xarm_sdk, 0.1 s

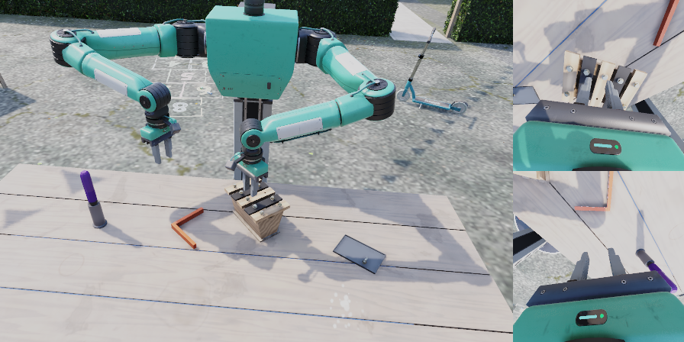R 483 -251 1011, 0 0 -100, 87 -50 0, 37. L 529 39 938, 0 0 -100, -72 -69 0, 27. Base. Camera 1412 95 1659, -81 -4 -59, -7 100 4
right.set_servo_cartesian([482.8, -250.7, 1010.5, -179.9, -0.1, 60.2])
right.set_gripper_position(287)
left.set_servo_cartesian([528.9, 39.1, 938.2, 180.0, 0.2, -46.1])
left.set_gripper_position(212)
base.move(0.0, 0.0, 0.0)

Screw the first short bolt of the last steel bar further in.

right.set_servo_cartesian([483.0, -250.5, 1010.5, -179.9, 0.0, 60.2])
left.set_servo_cartesian([541.0, 49.6, 937.0, 180.0, 0.3, -30.5])
left.set_gripper_position(196)
